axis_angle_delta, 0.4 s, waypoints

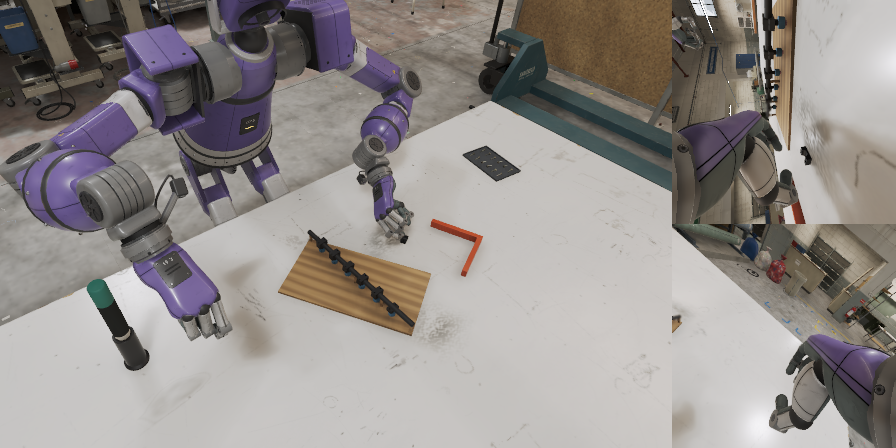R 580 -372 1022, 0 0 -100, 98 18 0, 21, tips 17 22 106, 17 71 108, 7 44 74, -10 41 66. L 469 178 797, 75 37 -55, -47 88 -4, 19, tips 16 -23 106, 17 -70 107, 6 -44 74, -10 -40 66. Base. Camera 1004 -459 1596, -57 44 -69, 61 80 1

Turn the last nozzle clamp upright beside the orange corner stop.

right position: 0.0 0.0 0.0; gripper: 2.1; thumb: 0.0 0.0 0.1; index: 0.0 -0.1 0.0; middle: 0.0 0.0 -0.1; ring: 0.0 0.0 0.0
left position: 0.0 0.0 -3.5; rotation: 0.03 -0.05 1.00 0.5; gripper: 1.9; thumb: 0.1 0.0 0.0; index: 0.1 0.0 0.0; middle: 0.0 0.0 0.0; ring: 0.0 0.0 0.0
